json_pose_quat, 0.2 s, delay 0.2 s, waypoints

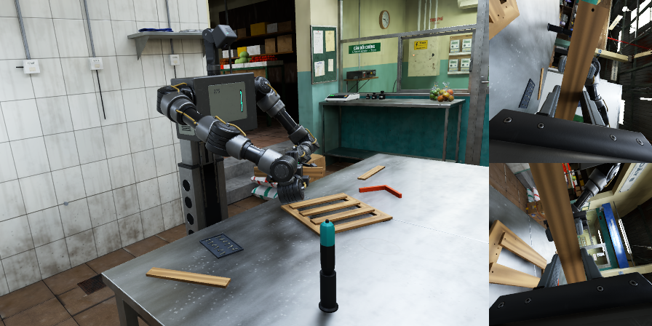R 546 -37 192, -50 87 0, -1 0 100, 38. L 497 -42 192, 51 -86 1, 0 0 100, 38. Base. Camera 1372 -1080 588, -71 66 -25, 69 72 -7
{"right": {"position": [0.546, -0.037, 0.192], "rotation": [0.182, 0.185, -0.683, -0.683], "gripper": 0.038}, "left": {"position": [0.497, -0.042, 0.192], "rotation": [0.684, 0.681, 0.184, 0.186], "gripper": 0.038}, "base": [0.000, 0.000, 0.000]}

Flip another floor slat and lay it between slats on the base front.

{"right": {"rotation": [0.180, 0.182, -0.683, -0.684], "gripper": 0.054}, "left": {"position": [0.496, -0.042, 0.193], "rotation": [0.684, 0.681, 0.182, 0.187], "gripper": 0.032}}
